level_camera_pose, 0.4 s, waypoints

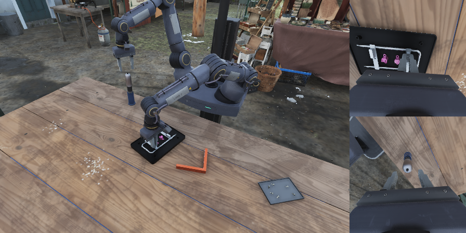R -265 466 1018, 0 100 0, -86 1 -51, 58. L -84 676 627, 1 100 1, -67 2 -75, 7. Base. Camera 1474, 1 63 78, 100 -2 0
R434616504500600500414501449058 L479669407501600501433502425007 B500500500

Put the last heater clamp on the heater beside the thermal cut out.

R434616504500600500414500449058 L479670407501600501433502425000 B500501500
